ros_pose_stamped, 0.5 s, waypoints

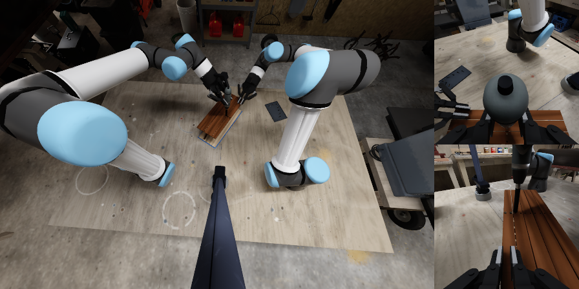R 466 -100 145, -75 44 -49, 50 86 1, 10. L 370 -7 269, -35 -64 -68, -87 49 -2, 31. Camera -103 4 839, 37 3 -93, 7 -100 0
right_pose: {position: {x: 0.4663, y: -0.1002, z: 0.1454}, orientation: {x: -0.224, y: -0.835, z: -0.134, w: 0.485}}
right_gripper: {position: 0.0100}
left_pose: {position: {x: 0.3699, y: -0.0067, z: 0.2686}, orientation: {x: 0.458, y: -0.793, z: 0.208, w: 0.343}}
left_gripper: {position: 0.0310}

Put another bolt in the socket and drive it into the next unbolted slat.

right_pose: {position: {x: 0.4663, y: -0.1002, z: 0.1434}, orientation: {x: -0.225, y: -0.836, z: -0.132, w: 0.484}}
left_pose: {position: {x: 0.3699, y: -0.0067, z: 0.2640}, orientation: {x: 0.459, y: -0.794, z: 0.207, w: 0.342}}
left_gripper: {position: 0.0102}
